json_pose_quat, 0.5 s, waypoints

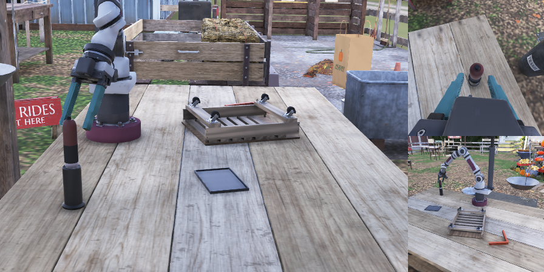R 9 -522 181, -23 -52 -82, -92 40 0, 48. Camera 271 -1607 475, 1 96 -28, 100 0 2
{"arm": {"position": [0.009, -0.522, 0.181], "rotation": [0.251, 0.522, -0.799, 0.163], "gripper": 0.048}}

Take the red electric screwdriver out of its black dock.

{"arm": {"position": [-0.001, -0.544, 0.146], "rotation": [0.250, 0.523, -0.798, 0.163]}}
